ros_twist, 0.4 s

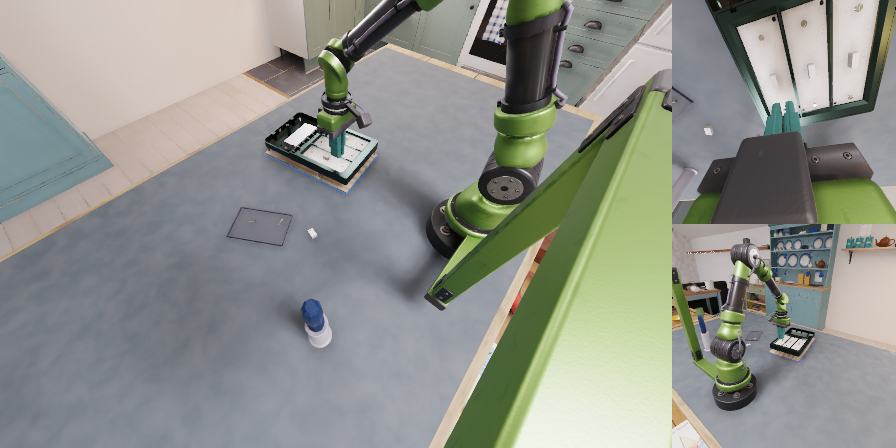R 374 54 94, -2 -1 -100, 8 -100 1, 6. Camera 27 448 533, 36 -41 -84, -75 -67 0

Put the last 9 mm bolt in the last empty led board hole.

twist: {linear: {x: -0.017, y: 0.006, z: -0.032}, angular: {x: 0.08, y: -0.01, z: 0.13}}
gripper: {position: 0.000}
